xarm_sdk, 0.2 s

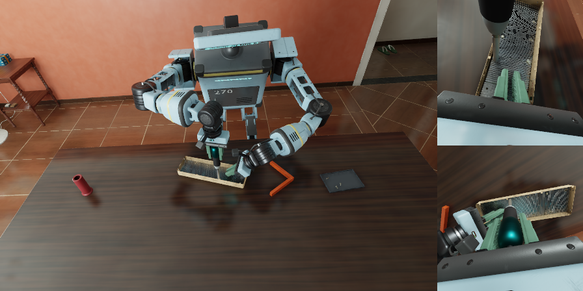R 552 -90 166, 1 0 -100, -27 -96 0, 34. L 531 -42 35, -19 -68 -70, -96 27 0, 9. Base. Camera 1240 -22 887, -72 -5 -69, 0 100 -8
right.set_servo_cartesian([552.4, -89.7, 166.0, -179.8, -0.6, -15.4])
right.set_gripper_position(263)
left.set_servo_cartesian([531.1, -42.4, 35.5, 180.0, -45.2, -105.7])
left.set_gripper_position(73)
base.move(0.0, 0.0, 0.0)

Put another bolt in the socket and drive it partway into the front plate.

right.set_servo_cartesian([552.6, -89.8, 162.3, -179.8, -0.4, -15.4])
right.set_gripper_position(152)
left.set_servo_cartesian([531.5, -42.4, 35.4, 179.9, -45.2, -105.6])
left.set_gripper_position(75)
